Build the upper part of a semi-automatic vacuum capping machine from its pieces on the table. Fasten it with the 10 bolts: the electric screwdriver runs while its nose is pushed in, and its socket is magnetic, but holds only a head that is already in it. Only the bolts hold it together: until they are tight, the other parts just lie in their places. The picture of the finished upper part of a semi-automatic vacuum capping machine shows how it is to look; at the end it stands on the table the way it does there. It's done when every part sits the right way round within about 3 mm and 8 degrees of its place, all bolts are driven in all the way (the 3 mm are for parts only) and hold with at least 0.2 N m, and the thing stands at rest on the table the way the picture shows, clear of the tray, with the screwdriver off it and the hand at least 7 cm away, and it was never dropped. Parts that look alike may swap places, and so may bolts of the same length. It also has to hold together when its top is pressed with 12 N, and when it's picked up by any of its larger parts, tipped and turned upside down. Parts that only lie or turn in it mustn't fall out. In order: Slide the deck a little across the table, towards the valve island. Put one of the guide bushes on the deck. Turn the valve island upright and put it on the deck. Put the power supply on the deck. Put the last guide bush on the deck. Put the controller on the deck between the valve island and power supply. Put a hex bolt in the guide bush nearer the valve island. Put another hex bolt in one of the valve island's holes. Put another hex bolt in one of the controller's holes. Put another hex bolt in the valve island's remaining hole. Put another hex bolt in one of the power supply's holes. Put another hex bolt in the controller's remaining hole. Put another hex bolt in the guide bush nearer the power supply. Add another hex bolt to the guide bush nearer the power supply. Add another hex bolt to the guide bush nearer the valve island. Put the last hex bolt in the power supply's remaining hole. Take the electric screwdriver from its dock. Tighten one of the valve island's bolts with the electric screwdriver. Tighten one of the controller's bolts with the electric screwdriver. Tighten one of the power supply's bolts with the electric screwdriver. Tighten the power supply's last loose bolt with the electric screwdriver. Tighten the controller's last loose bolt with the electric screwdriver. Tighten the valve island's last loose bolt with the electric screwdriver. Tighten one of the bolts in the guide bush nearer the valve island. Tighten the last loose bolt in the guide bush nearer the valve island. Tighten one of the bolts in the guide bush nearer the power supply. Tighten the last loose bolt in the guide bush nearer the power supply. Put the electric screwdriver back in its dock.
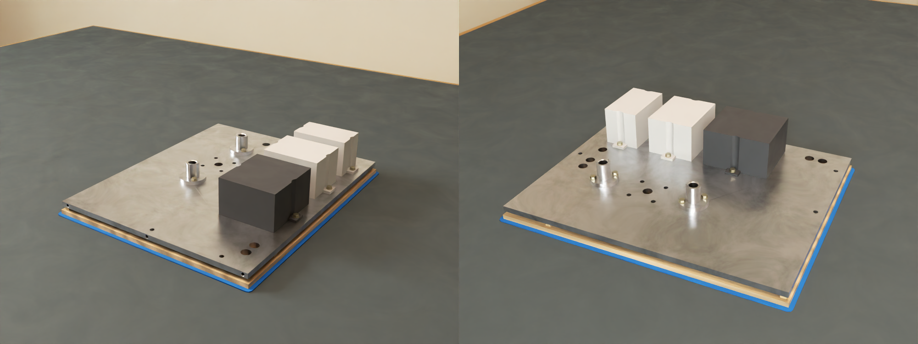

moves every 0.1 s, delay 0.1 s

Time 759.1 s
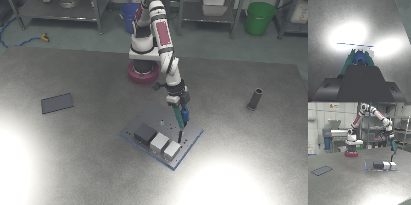C549 R528704395527593475443495418030

R500503499
hold
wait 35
R499499499
R498499498
R498500498
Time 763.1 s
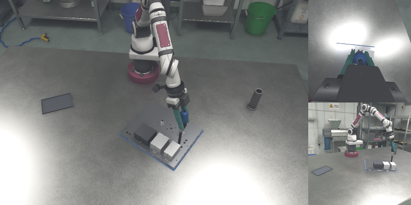C549 R527705394527593476443495418030

R497500497
R497500495
R497500495500500501500
R497500497
R499500498
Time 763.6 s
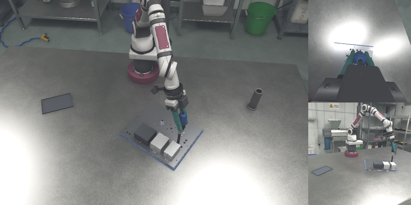C549 R526705392526593476443495418030

R500501499
R500502500
R499503500
R499503500
R500504500
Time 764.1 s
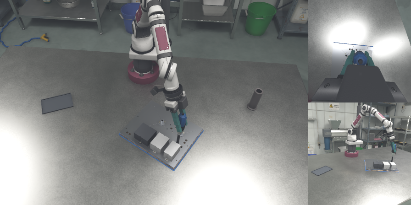C549 R525706392526593476443495418030

R501504501
R500505501
R500506501
R500506501
hold
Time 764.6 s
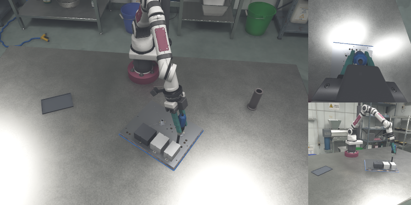C549 R525707392526593475443494418030

hold
R501505500
hold
hold
R500505501
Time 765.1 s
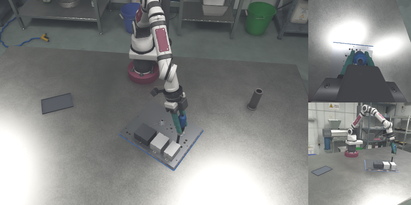C549 R526707392526594475443494418030

hold
hold
hold
hold
hold
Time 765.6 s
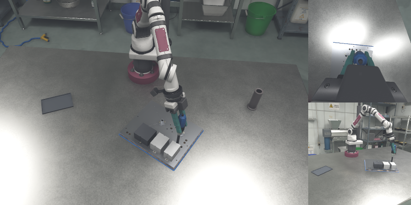C549 R526708392526593475443494418030

hold
R501505501
hold
hold
R500505500
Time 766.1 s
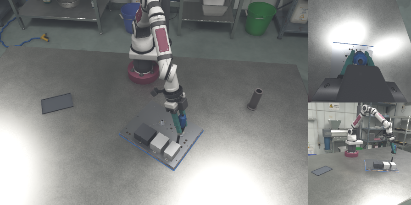C549 R526708392526593475443494418030

hold
hold
hold
hold
hold
